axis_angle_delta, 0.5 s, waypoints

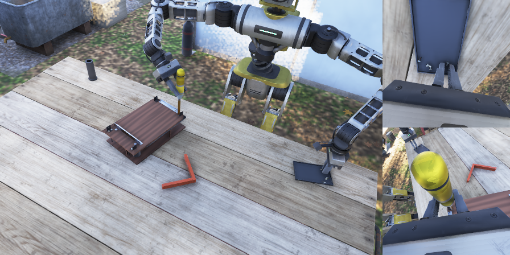R 432 -238 211, 20 74 -64, 96 -26 0, 33. L 366 411 16, 0 0 -100, -98 -17 0, 10. Base. Camera 1273 182 921, -66 -28 -70, -44 90 6

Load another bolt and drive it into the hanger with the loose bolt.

right position: 0.0 0.0 -0.1; rotation: -0.19 -0.96 -0.20 0.2; gripper: 2.4
left position: 0.0 0.2 -0.3; rotation: -0.62 0.78 0.10 0.4; gripper: 0.6
base: 0.0 0.0 0.0
